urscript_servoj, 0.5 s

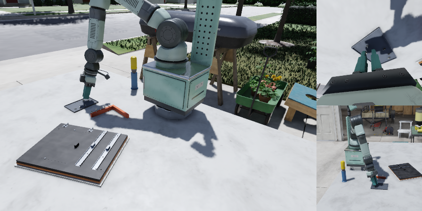R joints 76 55 15 120 -2 -8 -40, 242 -409 37, 28 -14 -95, 45 89 0, 16. Camera 778 489 527, -70 -53 -48, -61 79 3
servoj([1.3200, 0.9608, 0.2553, 2.0860, -0.0304, -0.1360, -0.7014])
rq_move(212)

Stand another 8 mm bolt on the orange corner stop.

servoj([1.5304, 1.0503, 0.3902, 2.1710, -0.1774, -0.3849, -0.7347])
rq_move(220)
